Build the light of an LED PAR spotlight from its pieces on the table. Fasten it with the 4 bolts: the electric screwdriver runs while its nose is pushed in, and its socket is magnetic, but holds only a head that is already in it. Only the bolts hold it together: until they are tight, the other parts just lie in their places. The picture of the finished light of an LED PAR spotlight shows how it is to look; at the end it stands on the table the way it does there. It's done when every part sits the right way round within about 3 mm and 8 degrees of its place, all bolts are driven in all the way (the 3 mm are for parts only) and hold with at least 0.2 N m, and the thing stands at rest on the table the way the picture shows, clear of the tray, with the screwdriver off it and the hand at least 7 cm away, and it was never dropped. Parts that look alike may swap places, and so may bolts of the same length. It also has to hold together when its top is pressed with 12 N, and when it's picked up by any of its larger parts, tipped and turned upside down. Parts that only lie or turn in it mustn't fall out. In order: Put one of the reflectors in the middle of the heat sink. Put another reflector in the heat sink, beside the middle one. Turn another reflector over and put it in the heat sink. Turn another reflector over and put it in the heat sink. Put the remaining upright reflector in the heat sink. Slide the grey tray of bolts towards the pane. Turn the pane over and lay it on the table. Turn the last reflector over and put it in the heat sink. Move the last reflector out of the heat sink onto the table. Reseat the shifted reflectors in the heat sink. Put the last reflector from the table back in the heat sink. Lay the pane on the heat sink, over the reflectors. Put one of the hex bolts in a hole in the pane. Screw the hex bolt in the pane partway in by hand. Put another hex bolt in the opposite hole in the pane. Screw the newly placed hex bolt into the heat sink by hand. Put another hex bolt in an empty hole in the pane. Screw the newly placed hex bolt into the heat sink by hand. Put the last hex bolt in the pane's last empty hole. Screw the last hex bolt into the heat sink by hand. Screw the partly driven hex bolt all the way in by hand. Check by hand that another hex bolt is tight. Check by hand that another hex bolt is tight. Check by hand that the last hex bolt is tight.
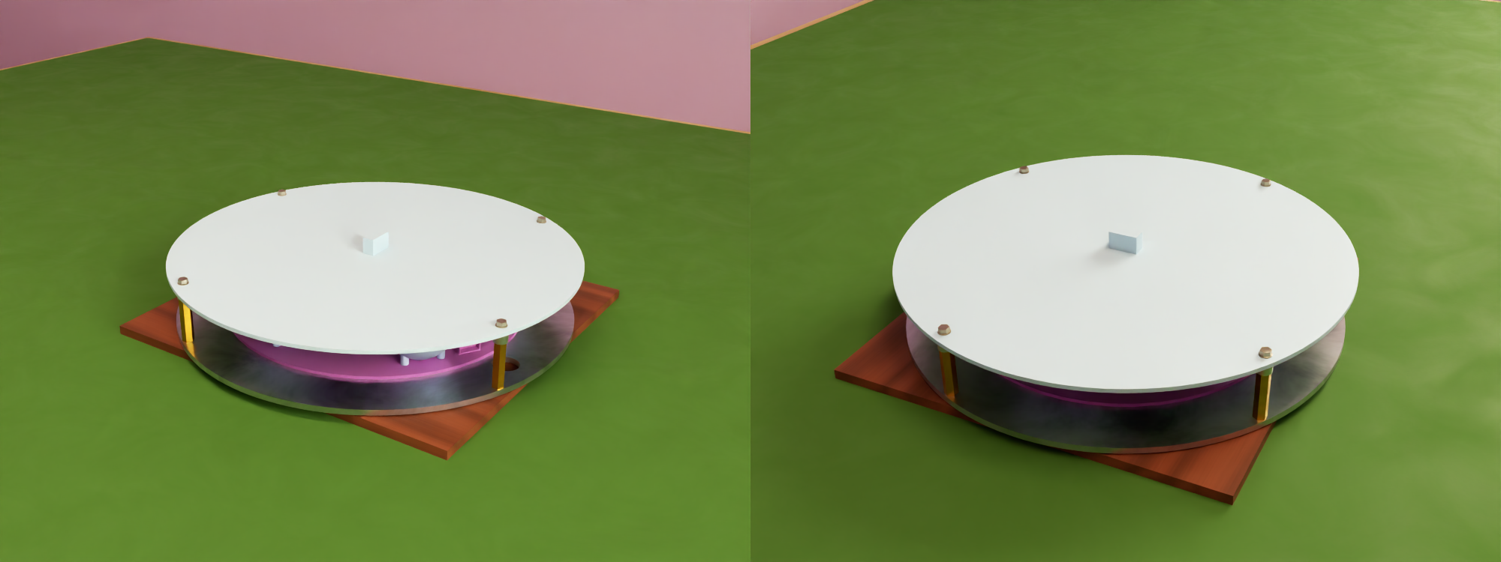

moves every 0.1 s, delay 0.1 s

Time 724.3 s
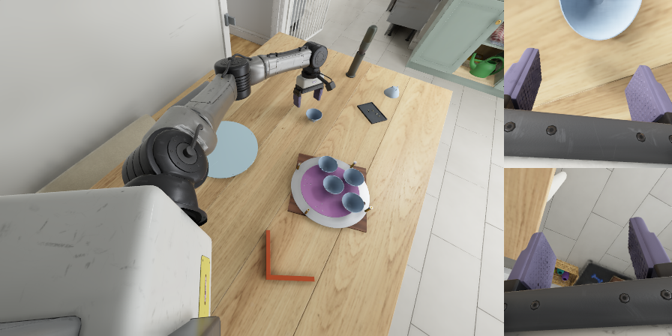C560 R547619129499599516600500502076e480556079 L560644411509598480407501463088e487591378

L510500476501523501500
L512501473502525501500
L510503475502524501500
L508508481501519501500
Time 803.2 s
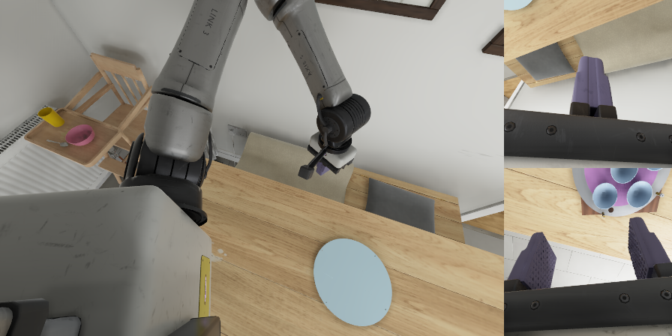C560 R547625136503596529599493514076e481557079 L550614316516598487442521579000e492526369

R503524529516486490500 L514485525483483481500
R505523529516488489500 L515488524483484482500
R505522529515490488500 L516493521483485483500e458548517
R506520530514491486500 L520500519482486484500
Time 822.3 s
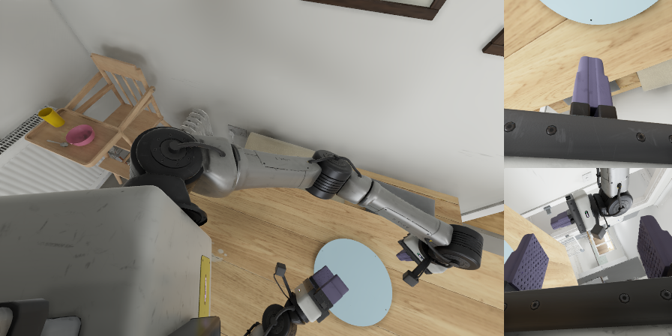C560 R554640252578472556486405472094e462661168 L616663265498600499452500588000e548610308

R495499509507496502500e555500464
R497511504502497506500e553496466
R499522498497499508500e552492466
R502532492492501510500e548488468
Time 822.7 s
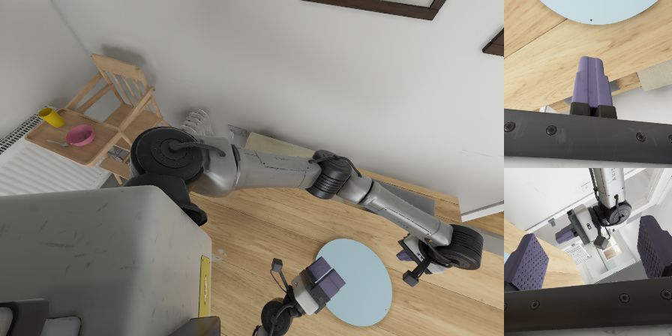C560 R552643254578475557494406468094e484660154 L616663265498600499452500588000e548610308

R504540486489503512500e545485469
R506544480486504512500e540483471
R507545474483505511500e536482473
R506542471482505510500e530482476
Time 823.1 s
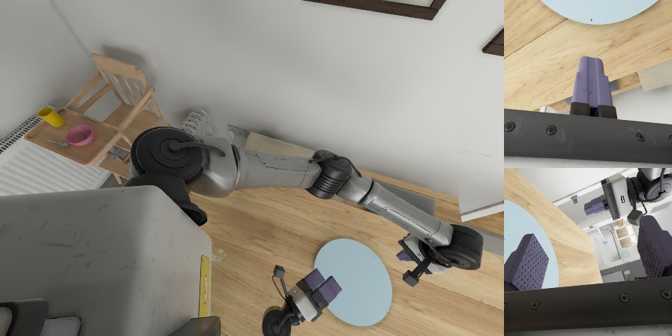C560 R554660246584499555508401486094e500653142 L616663265498600499452500588000e548610308

R506538469483506509500e525483479
R506532471485506508500e520485484
R505526475487505506500e515487487
R503517482491503504500
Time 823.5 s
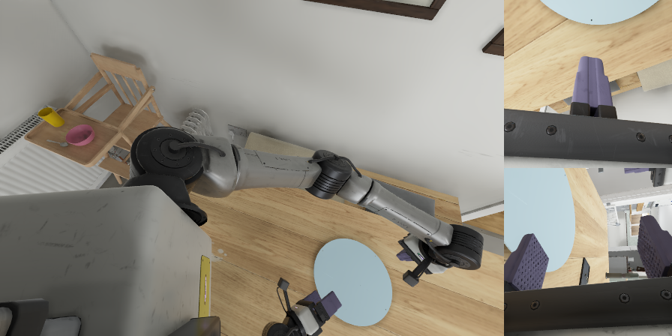C560 R557674234586520546519402507094e509647134 L616663265498600499452500588000e548610308

R501510489495502502500e506495495
hold
hold
hold
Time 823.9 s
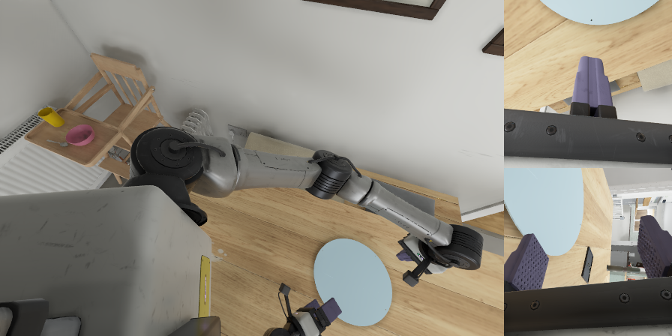C560 R557676231587524544521403511094e510646133 L616663265498600499452500588000e548610308

hold
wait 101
R501503500 L500506499501501498500
R501508501 L500515499503502494500
R501513502500500501500 L501529499505504489500
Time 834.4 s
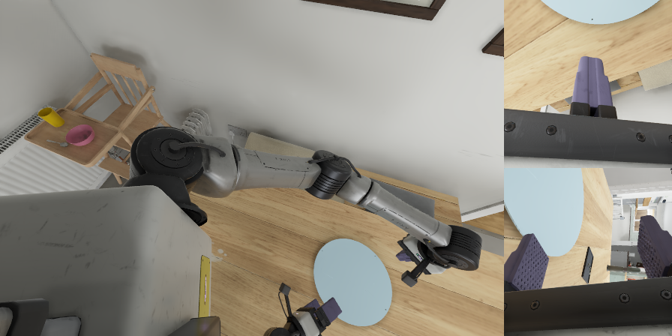C560 R557678231587523544521403511094e510646133 L616666264502600501453500588000e547612308

R502516502 L503540499507507485500
R503514501 L504548498508508483500
R502511501500499500500 L505549497508508481500
R502509501 L505545498507507484500
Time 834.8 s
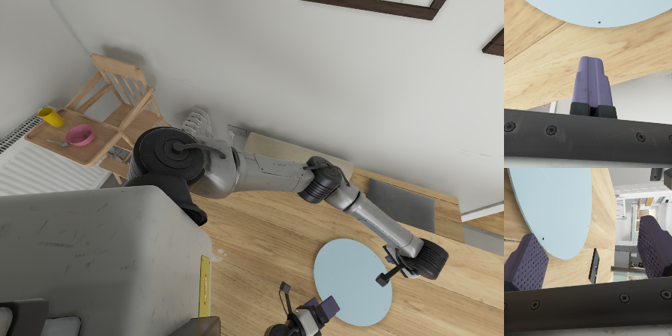C560 R558683232587524544521403511094e510647135 L618684264525596510463500593000e543619307

R502508501 L503539498505506488500
R502506500 L501528498503503493500
R501504500 L500520499
R500503500 L500513500
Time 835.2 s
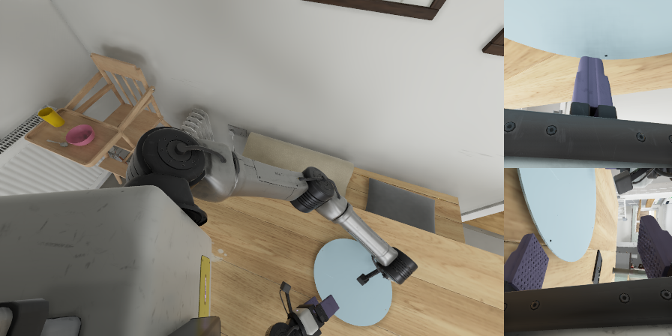C560 R559686232586524544521403511094e510647136 L619697264536592513467499594000e540624302

R500502500 L500509500
R500502500 L500507500
R500502501 L500506500
R501502501 L501504500
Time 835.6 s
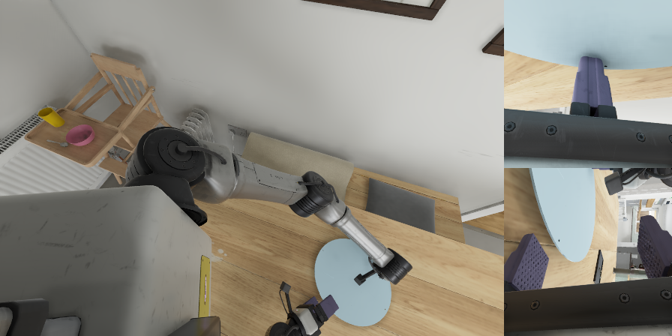C560 R559687232586524544521403511094e509648137 L619700263537592513467500594000e540625300

R500503500 L500504500
hold
hold
L500503500
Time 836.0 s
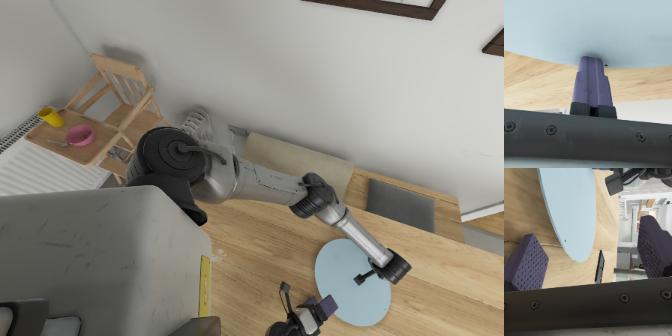C560 R559688232586524544521403511094e509648137 L619700263536592513467499594000e540625299

hold
hold
hold
hold
hold
hold
hold
hold
hold
hold
R500500500
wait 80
R500500500
R504500502
R509500505
R513501506
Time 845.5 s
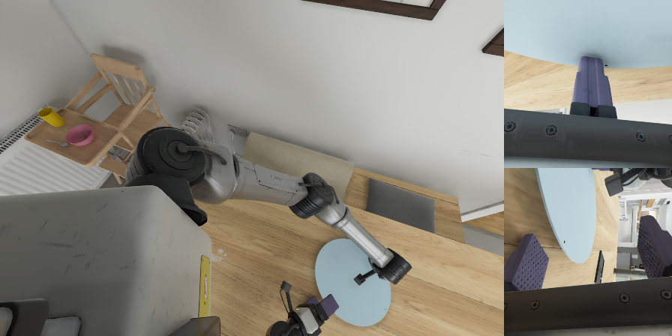C560 R561688233586524544521403511094e510648138 L619700263537592513467500594000e540625299

R514501506
R514500507
R513499507
R510499506e509498507
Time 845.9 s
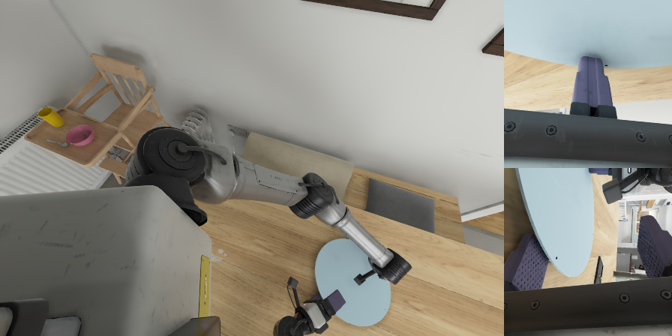C560 R567688236586524544521403511094e513648141 L619700263537592513467500594000e540625299

R508500504
R506500503
R504500502
R503500502
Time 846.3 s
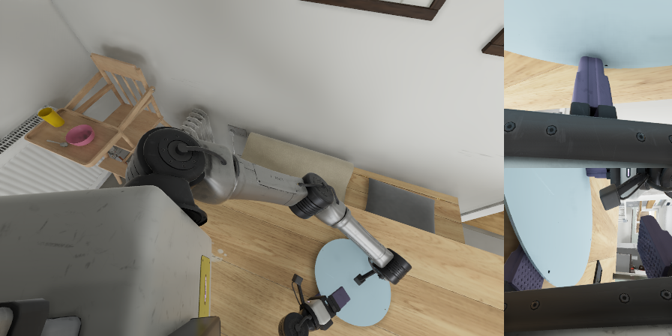C560 R569688238586524544521403511094e515648143 L619701263537592513467500594000e540625299

R503500502
hold
R500500500499500500460
R500500500499500500460 L499501500
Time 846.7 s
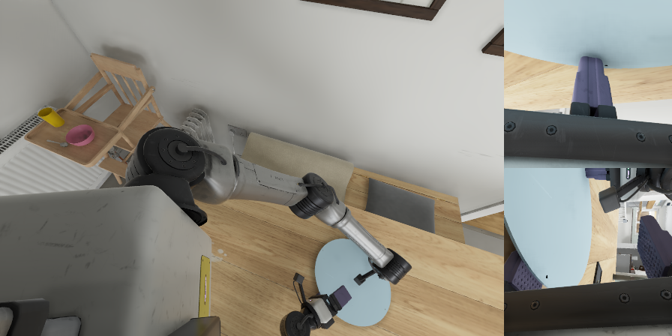C560 R570688238586524544521403511094e516648144 L619701263537592513467500594000e540625299

R501500500500500500460 L500499500
L500496500
L500494500
R500500500500500500460 L500492500
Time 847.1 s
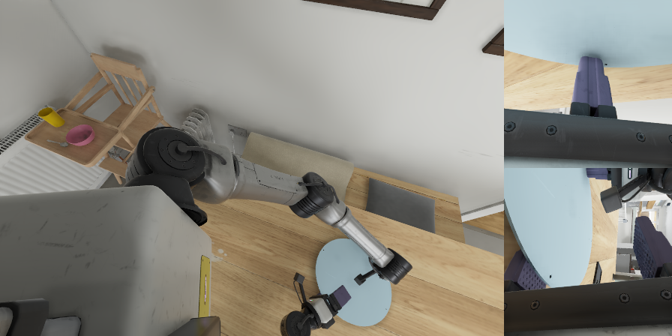C560 R570688238586524544521403511077e516648144 L619699263537592513467500594000e540625300

R500500500500500500460 L500490500
R500500500500500500460 L501486500
R501500500500500500460 L501483500499500502500
R501500500500500500460 L501479500498500504500
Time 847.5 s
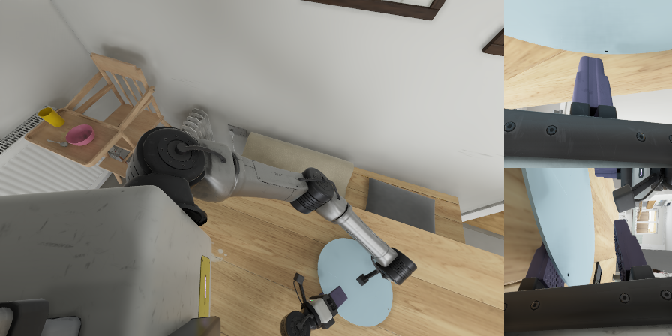C560 R570688238586524544521403511041e516648144 L619694263536592513467500594000e541623303

R500500500500500500460 L501475501498500506500
L502473502498500508500
L502473501497500509500
L501473500497500509500
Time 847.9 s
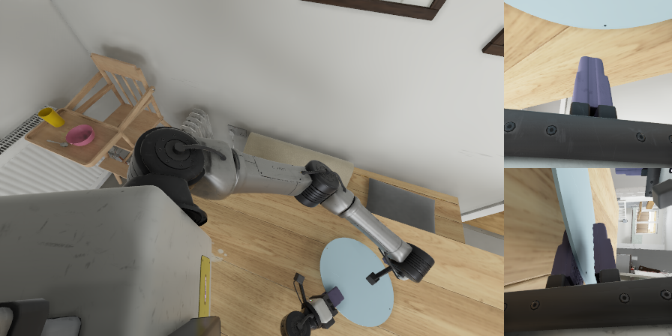C560 R570688238586524544521403511005e516648144 L620683264526596509467500595000e544618306

L500473500497500509500
L500477500497500508500
L501481501497500507500
L500485501498500505500
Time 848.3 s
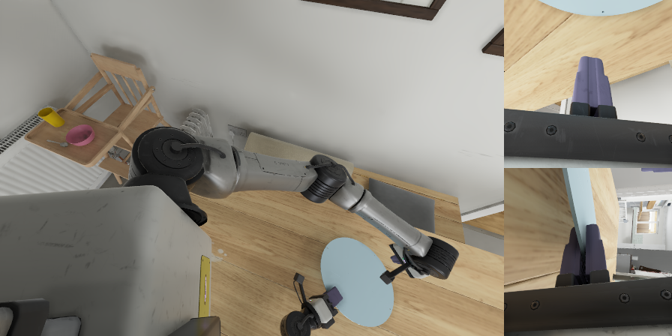C560 R570688238586525544522403511002e516648144 L619673264515599505467500595000e546614307

L500488500499500504500
L500494500
hold
hold
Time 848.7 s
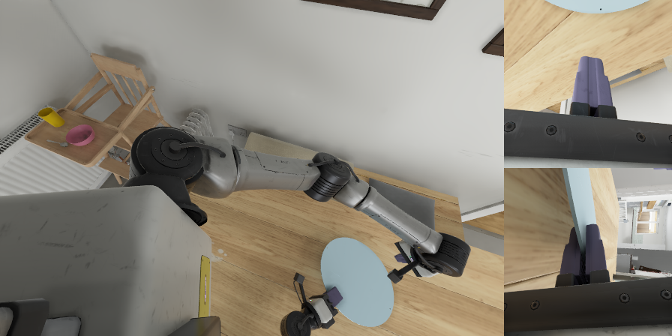C560 R570688238586525544522403511002e516648144 L620670264511599504467500595000e547612307

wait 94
L498498502500504500500
L494495505501510500500
L490490510503517501500
L486486514504523501500
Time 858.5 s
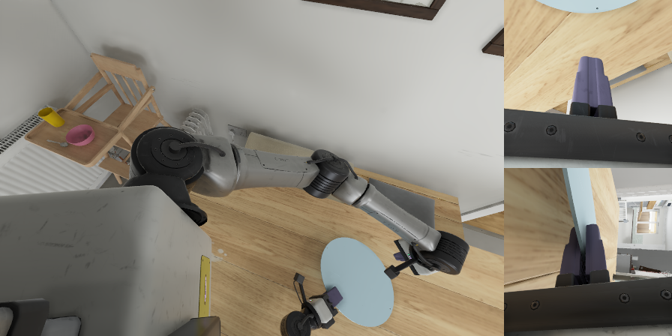C560 R570688238586525544522403511002e516648144 L617668266512599504480498598000e546611311

R501497500 L485484517504527501500
R500493501 L484484517504529501500
R500488500 L484484517504530502500
R501484500 L483484517504530502500
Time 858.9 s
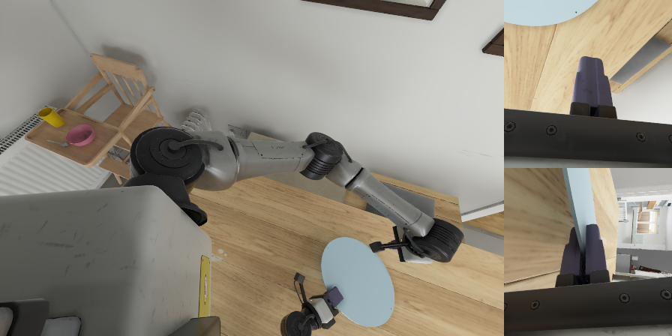C560 R570685238586525544522403511002e516647143 L611661273512599505521492598000e544608324

R504477499500501500500 L483484517504529502500
R509468499500503500500 L484484517504529501500
R515462496500504501500e516488494 L484484516504530501500
R520462494499504502500 L484483516504530502500
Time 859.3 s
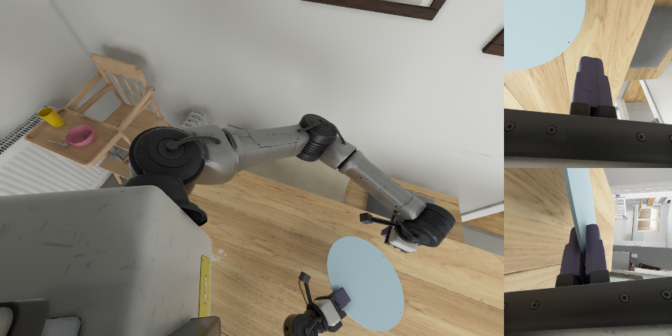C560 R574674238587527541524404511002e520644141 L604655280513599506559487579000e540602335

R523462492499505503500 L484483516504529502500
R522463492499505503500 L483484518504529502500
R522463492499505503500 L483484518505529501500
R524462492499505503500 L484484518505530501500
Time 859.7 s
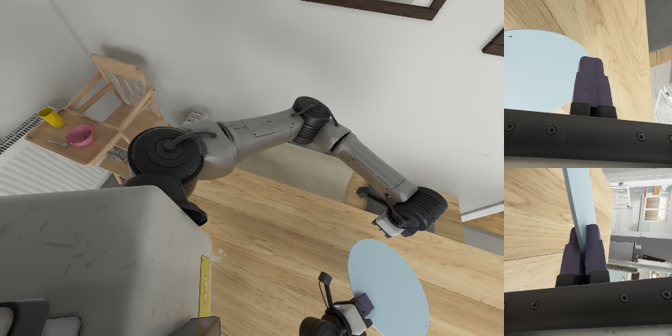C560 R583658234588533534530405512002e528638139 L597648288514599506587485547000e536597345

R524462492499505503500e523482500 L485483516504530501500
R523462492499505503500 L484484517504529502500
R523461492499506503500 L482484516505529502500
R524461492499506503500 L482483516505530501500
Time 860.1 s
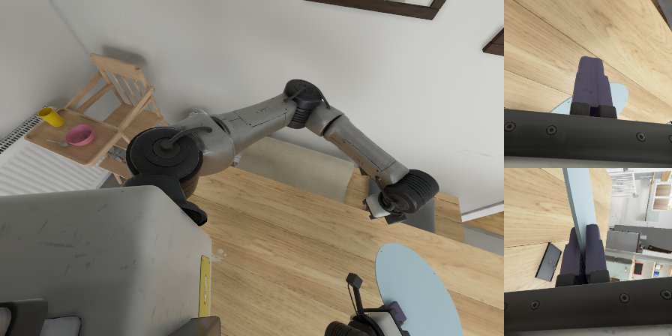C560 R592642231588538527537408511002e537630139 L591640295515599506599485506000e531590354

R523461492499505503500 L483483516504530501500
R524462491499505503500 L484483516504530502500
R524462491499505503500 L484484516505529502500
R524462492500505503500e520476505 L484484516505529501500
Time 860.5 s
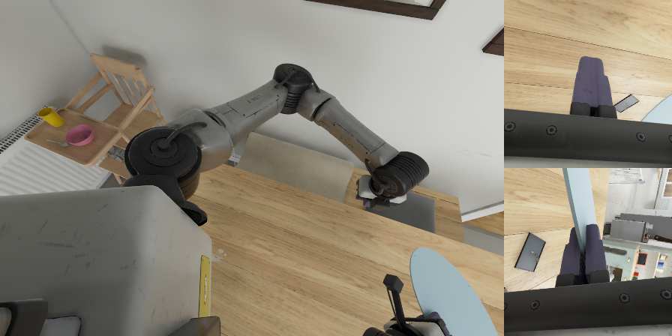C560 R602627227588544519543410510002e545622140 L584633301516599506592488463000e524585361

R523461492500506503500 L483484516505530501500
R522461491499506503500 L482483516505530501500
R521462492499505503500 L482484517505529502500
R522463492500505503500 L483484517505529502500
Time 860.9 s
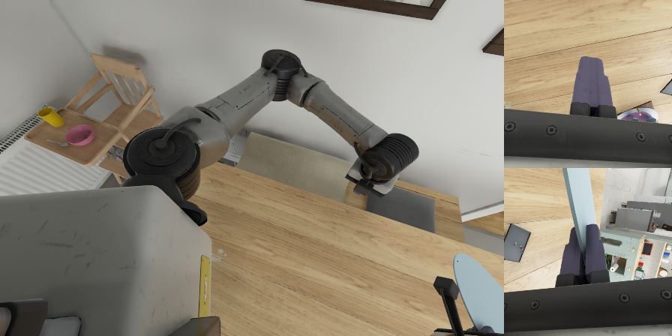C560 R611611224586549512549413507002e552612143 L577627308517598506568493427000e516579368

R519468494500504502500 L484484516505529501500
R515474495499504501500 L484485515505529501500
R509484498499503501500 L486487513504525501500
R505492500 L490490510503519501500
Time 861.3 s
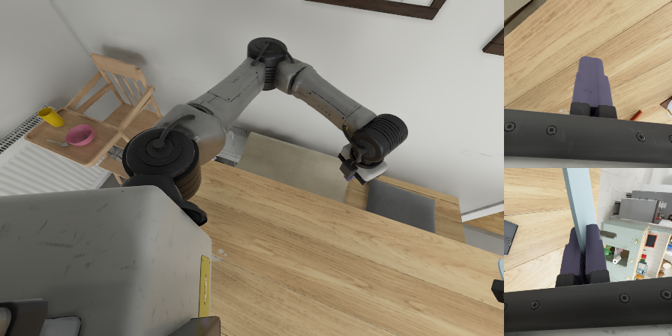C560 R617600222585552507552415505002e557605146 L570620314518598505534499406000e508576373

L494494506502511501500
R500500499 L497498502501505500500
hold
L500500500
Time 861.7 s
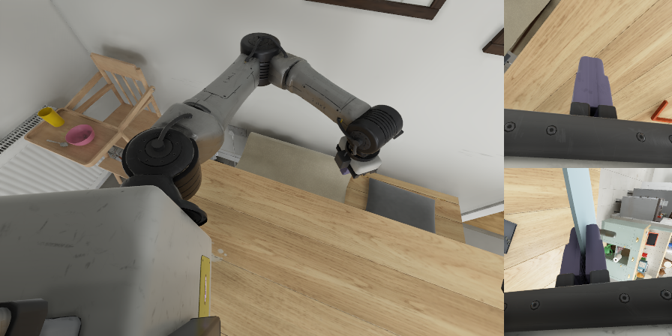C560 R618600222585553507552415505002e557605146 L569619315518598505524501403000e506575374

hold
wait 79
B499498505
B497494516
B495490530
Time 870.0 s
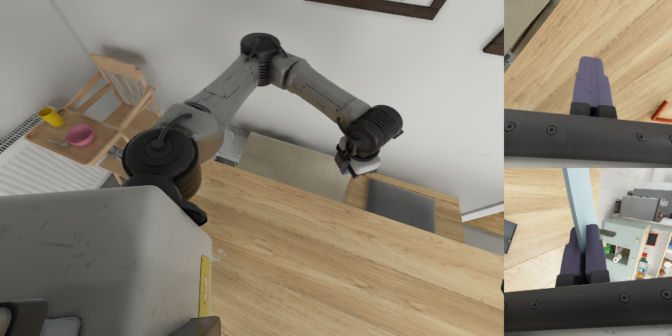C560 R618600222585552507552415505002e557605146 L569619315518598505524501403000e504575374

B493486542
B491482552
B488478562
B485476569
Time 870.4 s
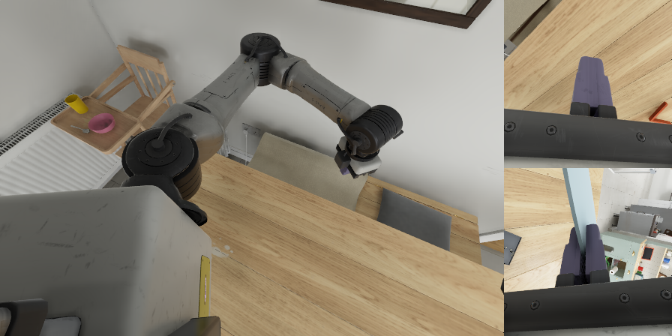C560 R618600222585553507552415505002e558605147 L569619315518598505525501403000e502575374

B483475576
B481475579
L501500500 B478475581
B477476580
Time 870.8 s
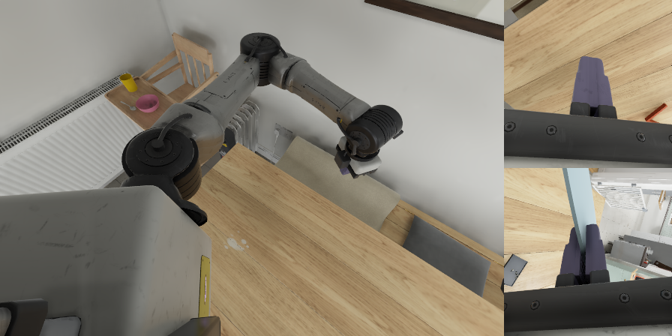C560 R618600222585552507552415505002e558605148 L569619315518598505525500403000e500575374

B477479577
B478482571
B480485565
B482488556
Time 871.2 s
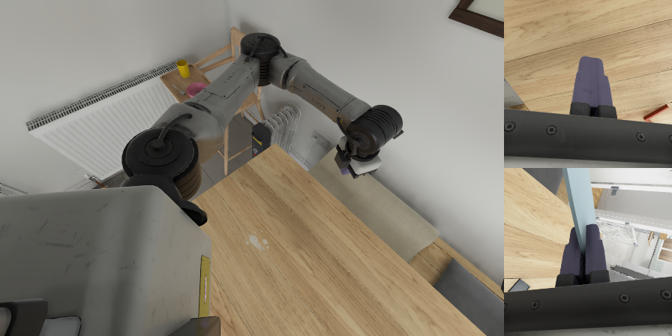C560 R618600222585553507552415505002e558605147 L569619315518598505525501403000e502575374

B485491545
B489494533
B493497521
hold
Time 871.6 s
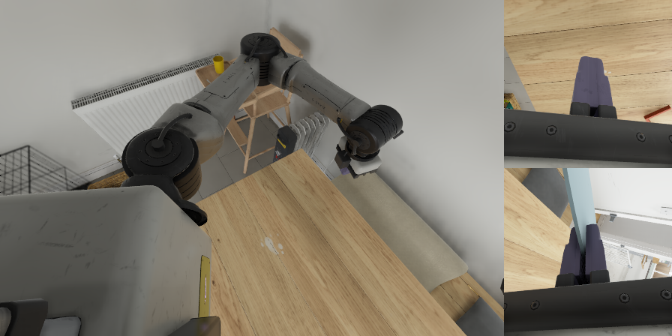C560 R618600222585553507552415505002e557605146 L569619315518598505524500403000e505575374

hold
hold
hold
hold
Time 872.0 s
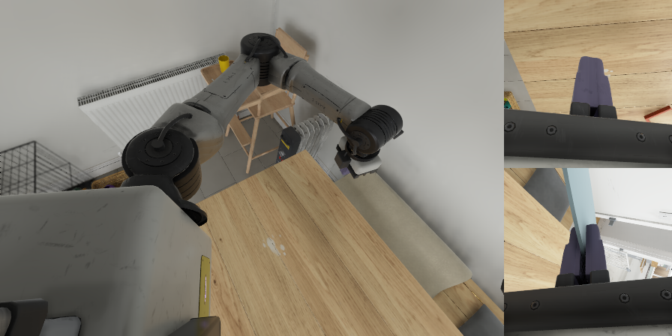C560 R618600222585553507552415505002e557605146 L569619315518598505524501403000e506575374

hold
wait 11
R500500500 L500501500
R500504500 L500504500
R500510500e500510500 L500510500e500510500
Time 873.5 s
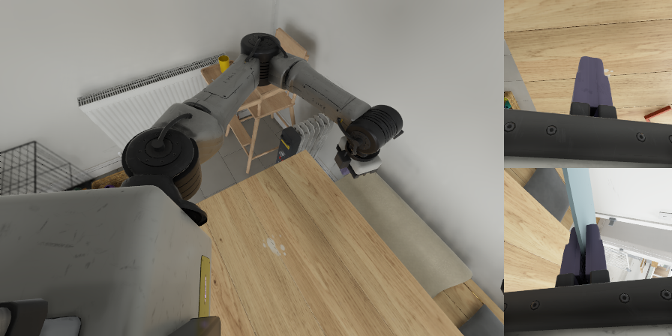C560 R618600222585552507552415505002e557605146 L569619315518598505524501403000e506575374

R500516500e501517500 L500516500e500518500
R500521500e501523500 L500522500e500524500
R500524500e500526500 L500525500e500526500
R500529500e500531500 L500529500e500530500
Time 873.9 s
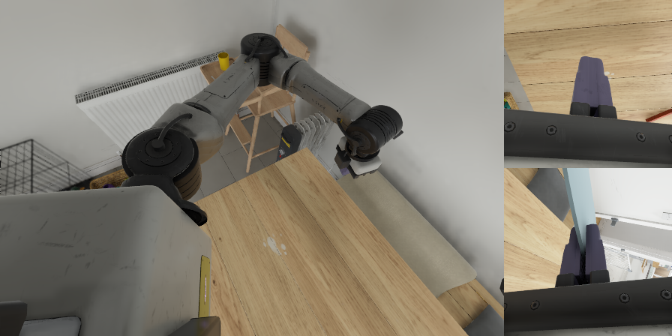C560 R618600222585552507552415505002e557607146 L569619315518598505525501403000e506576374

R500533500e501534500 L500533500e500534500
R500535500e502537500 L500536500e500536500
R500537500e503539499 L500537500e501537501
R500537500e505540499 L500537500e501537501
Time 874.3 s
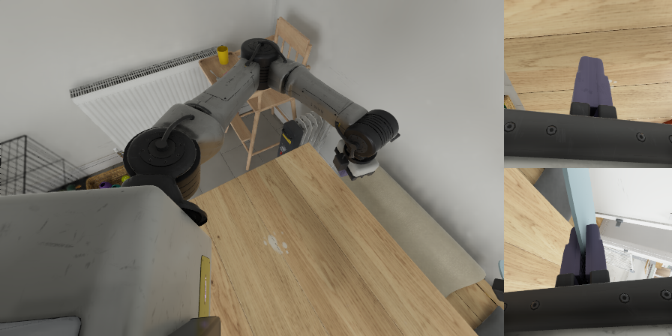C560 R618604222585553507552415505002e555611146 L569623315518598505524501403000e506581374

R500536500e508540499 L500537500e501537501
R500534500e510539498 L500534500e502535502
R500530500e512536498 L500531500e502532503
R500527500e513534498 L500527500e503528503
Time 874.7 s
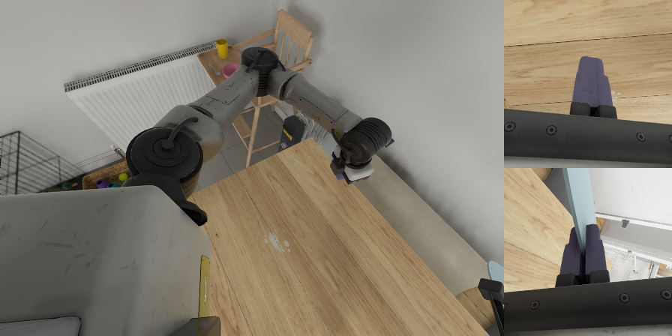C560 R618609222585553506552415505002e553614147 L569628315518598505525501403000e505585373

R500522500e515530498 L500523500e503524503
R500516500e515524497 L500516500e503518504
R500510500e515518497 L500511501e503512503
Re513512498
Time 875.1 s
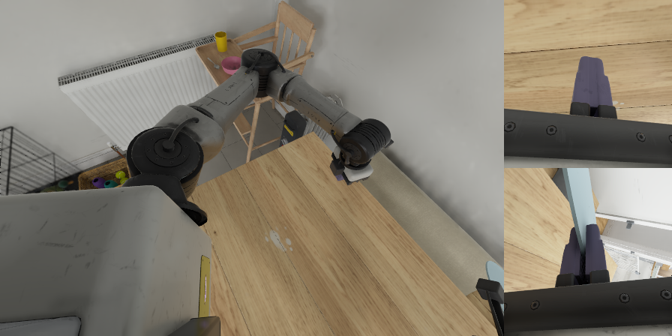C560 R618608222585553507552415505002e554612146 L569627315518598505524501403000e506583373

Re511507498 Le502502502
hold
hold
hold
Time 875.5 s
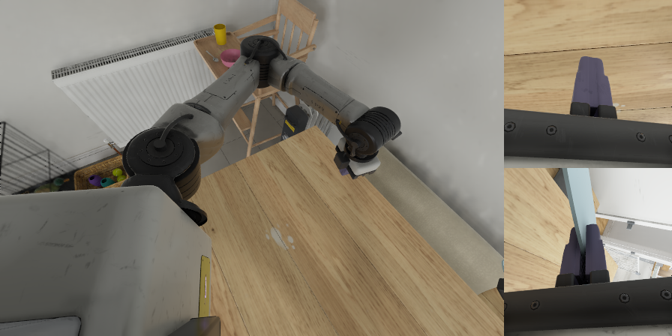C560 R618600222585553507552415505002e557606146 L569619315518598505525501403000e506576374

hold
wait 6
R500500500
hold
hold
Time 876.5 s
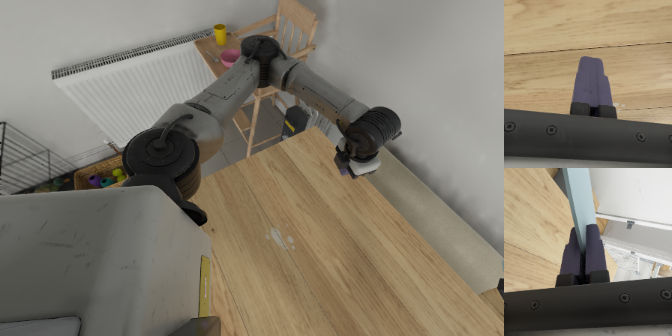C560 R618601222585553507552415505002e557606146 L569620315518598505524501403000e506576374

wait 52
R500500497
R498500488500502500500
R496501477500503500500
R493500466500505500500
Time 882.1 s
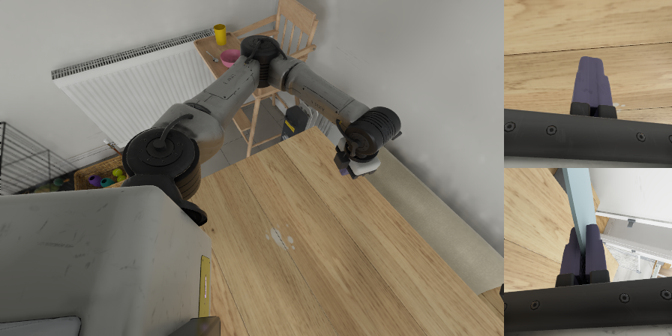C560 R617601217585553505553415503002e555606143 L569620315518598505524501403000e506576374

R492500459500506500500
R492499456500507501500
R493499456500507501500
R493499456500507501500
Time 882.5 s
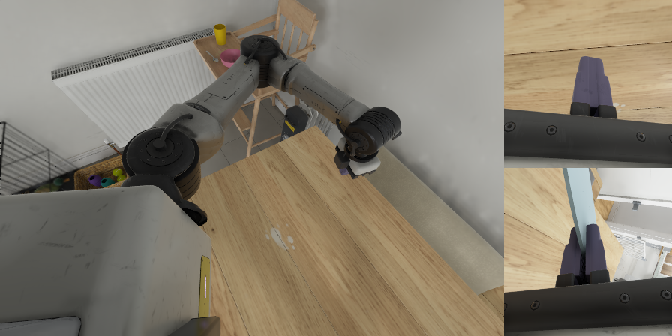C560 R613601200584554497554416498002e549606130 L569620315518598505524500403000e506576374

R494499456500507500500
R494500455500507500500
R494500455500506501500
R494499455500506501500
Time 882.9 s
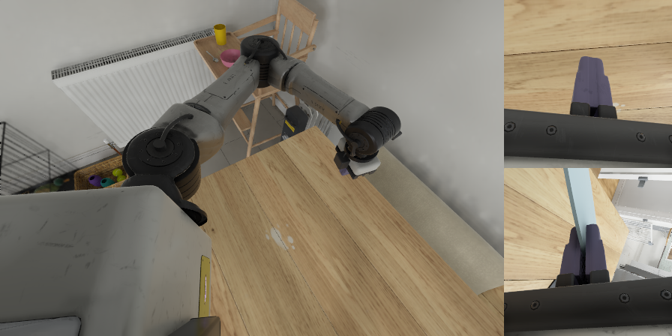C560 R611601181583555490555417493002e541605117 L569620315518598505524500403000e506576374

R493499455500507501500
R492498455500507500500
R491499455500507500500
R492499456500507500500e474485472
